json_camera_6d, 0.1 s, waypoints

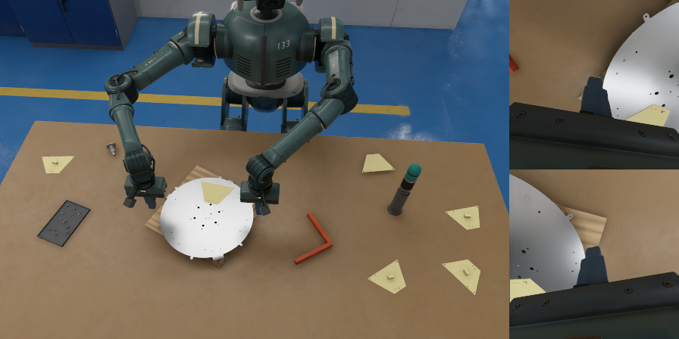R -319 108 1291, -1 61 79, -100 -6 4, 0. L 16 126 1278, 0 61 79, -100 -6 5, 0. Base. Camera 1173, 0 -61 -80
{"right": {"position": [-0.319, 0.108, 1.291], "rotation": [-0.068, 0.788, -0.611, -0.998, -0.058, 0.036], "gripper": 0.000}, "left": {"position": [0.016, 0.126, 1.278], "rotation": [-0.073, 0.791, -0.607, -0.997, -0.056, 0.046], "gripper": 0.000}, "base": [0.000, 0.000, 0.000]}

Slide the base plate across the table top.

{"right": {"position": [-0.319, 0.130, 1.319], "rotation": [-0.067, 0.789, -0.611, -0.998, -0.052, 0.042], "gripper": 0.000}, "left": {"position": [0.016, 0.144, 1.302], "rotation": [-0.073, 0.791, -0.607, -0.997, -0.056, 0.047], "gripper": 0.000}, "base": [0.000, -0.001, 0.000]}
